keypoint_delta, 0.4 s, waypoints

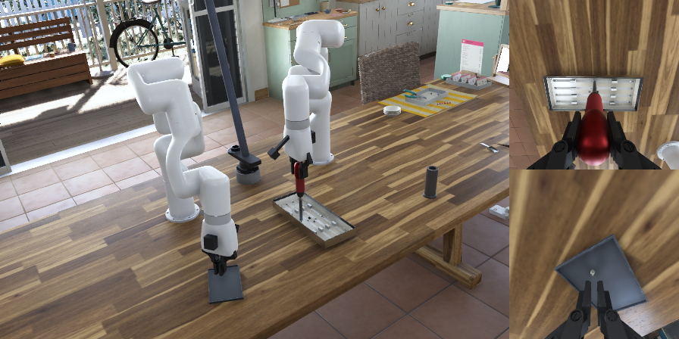R -176 872 1093, -7 99 -14, 91 0 -42, 8. L 85 700 1339, 0 100 -1, -50 0 86, 35. Camera 920, -4 46 89, 100 8 0

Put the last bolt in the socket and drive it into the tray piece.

R499517499494499502502499498 L500504500517499469482500528
